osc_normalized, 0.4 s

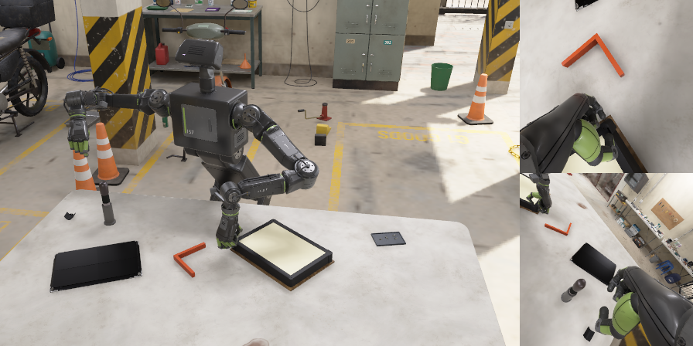R 402 -332 287, 0 0 -100, 77 64 0, 17, tips 17 24 106, 17 70 108, 6 44 74, -10 40 66, -21 39 59. L 359 288 37, -50 21 -84, -78 31 54, 17, tips 17 -24 107, 17 -69 108, 6 -44 74, -10 -40 66, -21 -39 60. Base. Camera 1701 1054 1147, -79 -39 -47, -43 90 -1

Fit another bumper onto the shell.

[0.000, -0.001, 0.000, 0.000, 0.000, 0.000, 0.65, 0.000, 0.000, 0.000, 0.000, 0.000, 0.000, 0.000, 0.000, 0.000, 0.000, 0.000, 0.000, 0.000, 0.000, 0.000, -0.042, 0.014, -0.007, 0.007, 0.012, 0.000, 0.64, 0.000, 0.000, 0.000, 0.000, 0.000, 0.000, 0.000, 0.000, 0.000, 0.000, 0.000, 0.000, 0.000, 0.000, 0.000, 0.000, 0.000, 0.000]
